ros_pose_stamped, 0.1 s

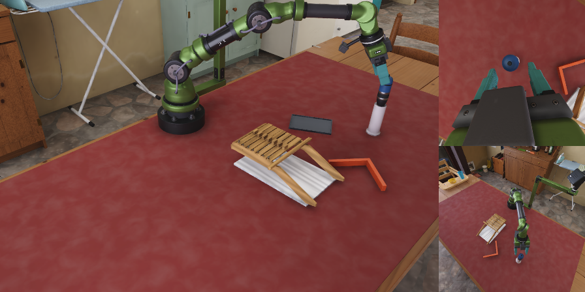R 495 436 217, 32 28 -90, 67 -75 0, 64. Camera 985 -755 771, -59 56 -58, 69 73 1
pose: {position: {x: 0.4946, y: 0.4358, z: 0.2173}, orientation: {x: -0.912, y: -0.348, z: -0.204, w: 0.078}}
gripper: {position: 0.0641}

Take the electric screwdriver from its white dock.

pose: {position: {x: 0.4981, y: 0.4380, z: 0.2083}, orientation: {x: -0.912, y: -0.347, z: -0.204, w: 0.078}}
